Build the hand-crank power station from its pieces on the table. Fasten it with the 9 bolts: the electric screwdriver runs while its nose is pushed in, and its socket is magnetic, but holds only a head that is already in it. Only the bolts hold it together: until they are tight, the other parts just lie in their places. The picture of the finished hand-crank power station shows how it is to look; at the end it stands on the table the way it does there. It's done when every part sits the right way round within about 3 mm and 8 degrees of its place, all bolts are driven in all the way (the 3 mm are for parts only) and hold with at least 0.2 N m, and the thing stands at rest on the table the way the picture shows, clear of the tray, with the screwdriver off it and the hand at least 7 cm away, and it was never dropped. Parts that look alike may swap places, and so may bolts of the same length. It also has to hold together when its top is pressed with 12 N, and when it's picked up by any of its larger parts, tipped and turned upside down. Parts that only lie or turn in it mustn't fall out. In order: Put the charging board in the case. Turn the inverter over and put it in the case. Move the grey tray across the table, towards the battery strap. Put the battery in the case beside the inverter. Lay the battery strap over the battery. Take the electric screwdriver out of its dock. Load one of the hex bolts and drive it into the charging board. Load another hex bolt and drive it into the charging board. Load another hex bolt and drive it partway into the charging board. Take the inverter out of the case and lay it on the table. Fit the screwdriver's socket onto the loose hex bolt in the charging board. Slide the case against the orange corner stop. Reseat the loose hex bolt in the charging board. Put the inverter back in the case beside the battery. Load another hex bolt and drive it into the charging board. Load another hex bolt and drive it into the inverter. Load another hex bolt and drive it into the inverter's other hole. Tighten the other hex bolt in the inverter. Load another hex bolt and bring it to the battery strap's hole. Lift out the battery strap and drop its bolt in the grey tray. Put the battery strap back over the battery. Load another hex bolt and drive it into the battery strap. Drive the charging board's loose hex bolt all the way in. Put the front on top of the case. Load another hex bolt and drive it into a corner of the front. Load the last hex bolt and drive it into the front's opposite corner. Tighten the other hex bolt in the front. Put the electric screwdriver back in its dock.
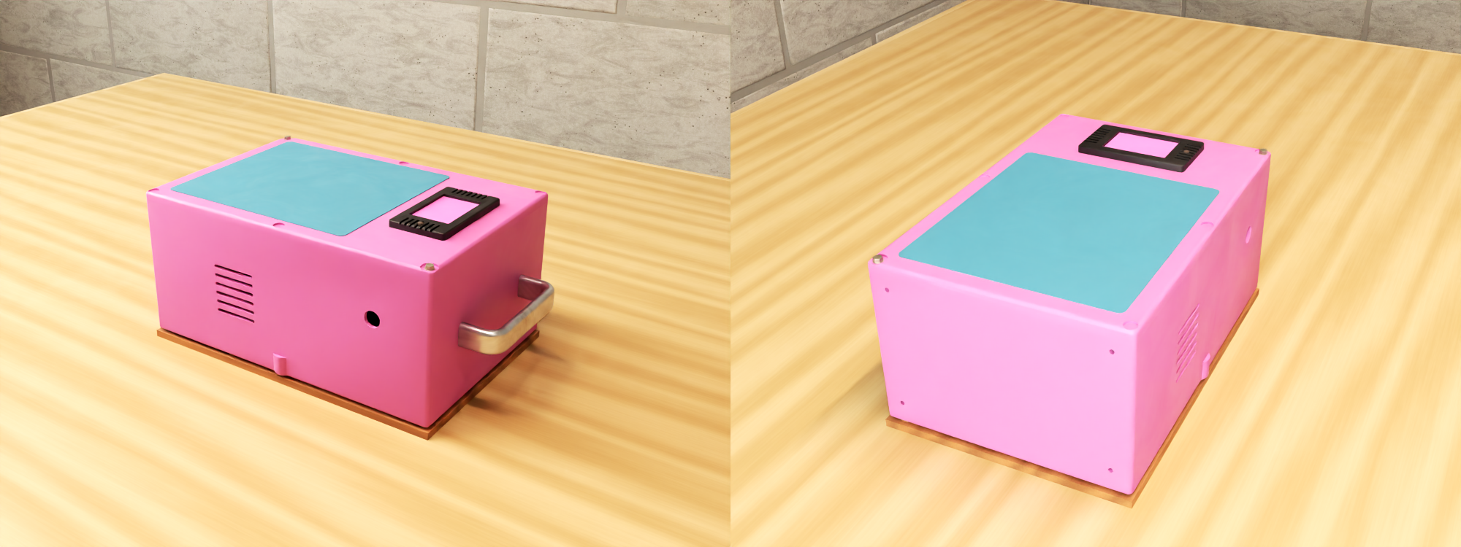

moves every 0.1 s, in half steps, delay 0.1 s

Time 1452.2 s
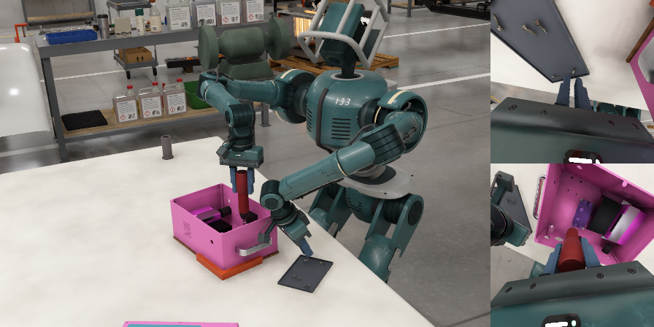C522 R490662601499600498406500533034e468605674 L532698580542589517462501592010e574613557

L500508500
R500508502 L500514500500504500500
L502516500
L502514500500502500500
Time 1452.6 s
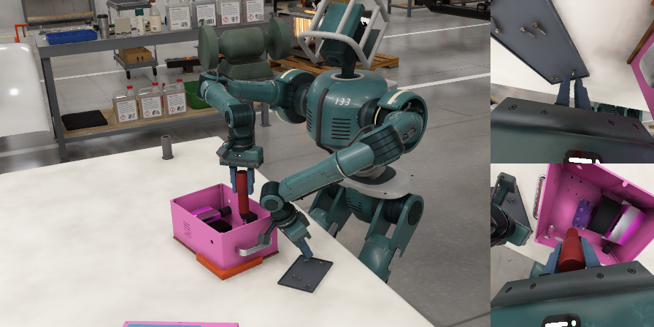C522 R490662601499600498406500533034e468605674 L532700580542589516463501593010e573614557

L500512500
L500508498
L500504498
R500508500
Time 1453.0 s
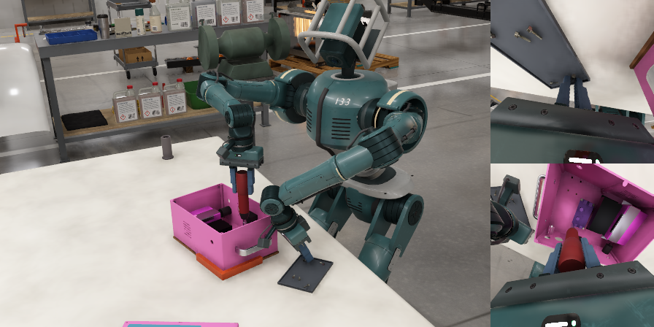C522 R490662601499600498406500533034e468605674 L533702580542589515464501593010e573615557

L500500500500500500490
hold
hold
R500508502
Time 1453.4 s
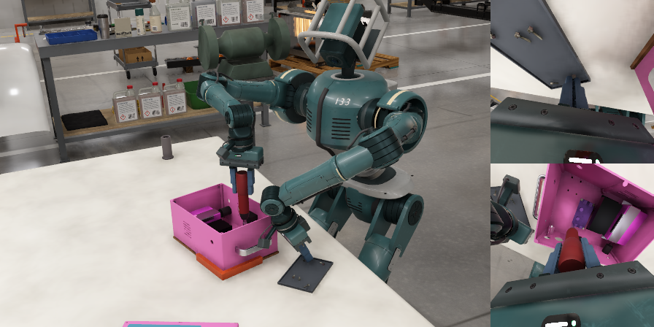C522 R490662601499600498406500533034e468605674 L533702580542589515464501593002e573615557

hold
L498498500
L498496498
R500508500 L498496494
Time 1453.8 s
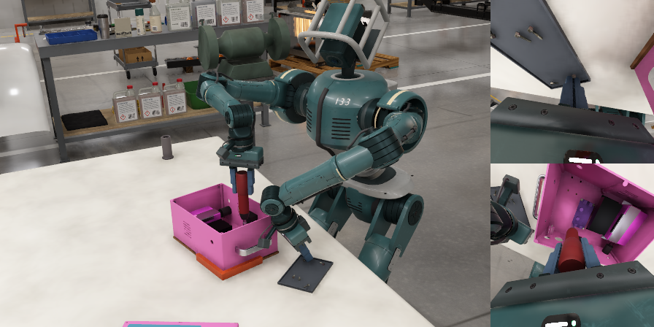C522 R490662601499600498406500533034e468605674 L533702580542589515464501593002e573615557

L498498492
L496500492
L496502492
L496504494
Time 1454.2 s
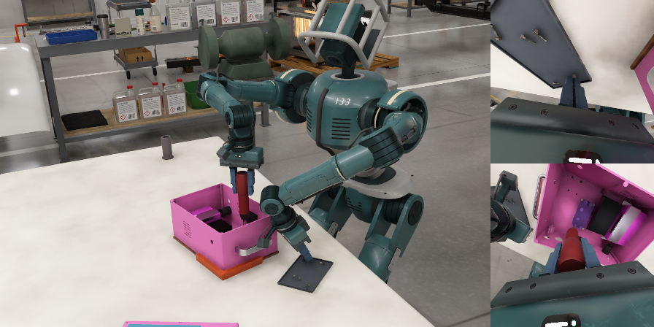C522 R490662601499600498405499532034e468605674 L532702578542589515464501593002e573615557

R500508502 L498506498500500500514
L500504500500502500507
hold
L500500500500500500500
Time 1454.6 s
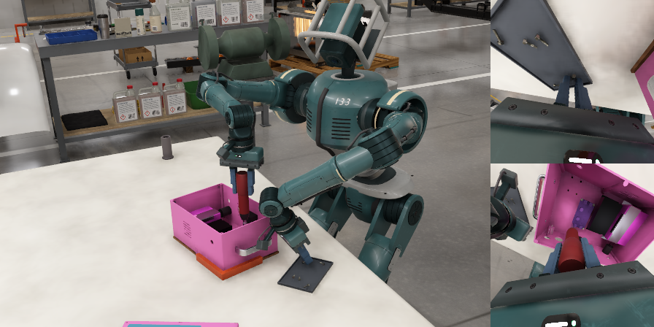C522 R490662601499600498406500533034e468605674 L532702578542589515464501593011e573616557

hold
hold
hold
L500500500500500502500
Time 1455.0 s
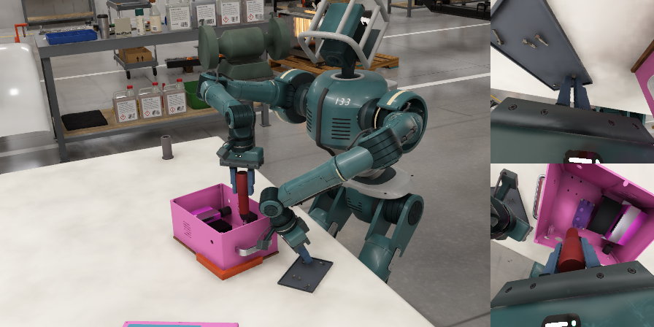C522 R490662601499600498406500533034e468605674 L532702578542589515464501593008e573616557

L500500500498500508500
L500500500495500514500
L500502498491500522500
L498504498489500526500e543492486
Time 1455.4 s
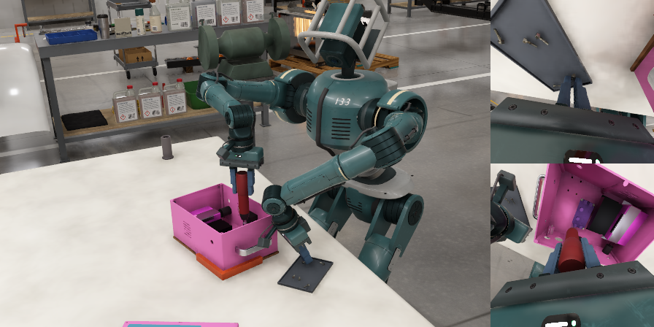C522 R490662601499600498406500533034e468605674 L532702578537592514464500593008e575615556

L498504500489500530500e551502482
L498502500489500532500
L500502498489500532500
L500504500491500528500
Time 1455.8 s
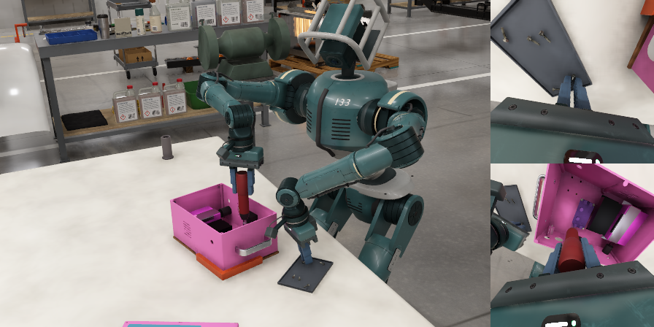C522 R490662601499600498406500533034e468605674 L532703578517598506464501593008e585613553

L498504500493500522500
L498504500495500514500
L500504500496500508500
L500502500
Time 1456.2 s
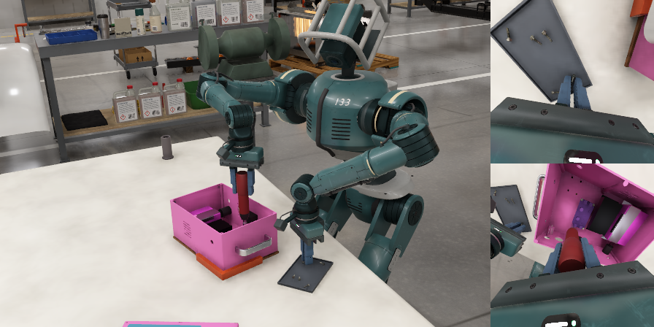C522 R490662601499600498406500533034e468605674 L531704578501600500464500593008e592613551

hold
hold
L500502500500500498492
hold
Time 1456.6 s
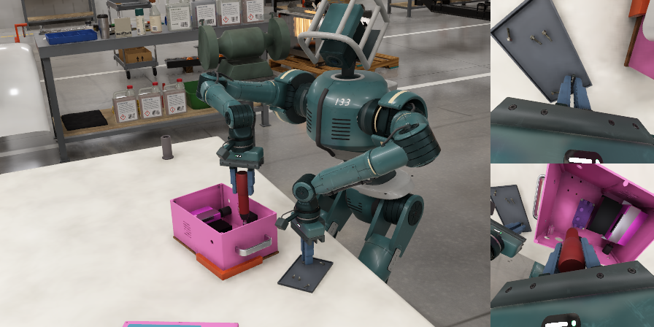C522 R490662601499600498406500533034e468605674 L531704578499600499464501593008e592613551

L500502498500500500500
L500502498
L500500500
L500494500
